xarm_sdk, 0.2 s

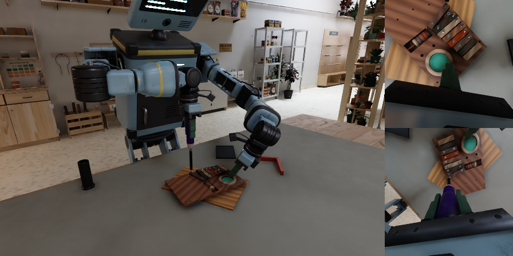R 370 -35 198, 0 0 -100, 98 -18 0, 34. L 490 75 44, -46 -27 -85, -50 86 0, 0. Base. Camera 1022 -445 472, -80 51 -31, 55 83 -3
right.set_servo_cartesian([370.1, -35.2, 198.1, -179.9, 0.1, 79.6])
right.set_gripper_position(263)
left.set_servo_cartesian([490.1, 75.3, 44.3, -180.0, -32.0, -149.8])
left.set_gripper_position(0)
base.move(0.0, 0.0, 0.0)

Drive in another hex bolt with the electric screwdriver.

right.set_servo_cartesian([371.0, -35.1, 198.3, -179.9, 0.1, 79.6])
right.set_gripper_position(156)
left.set_servo_cartesian([488.7, 76.2, 36.3, -180.4, -31.8, -149.6])
left.set_gripper_position(2)
base.move(-0.1, -0.1, 0.0)
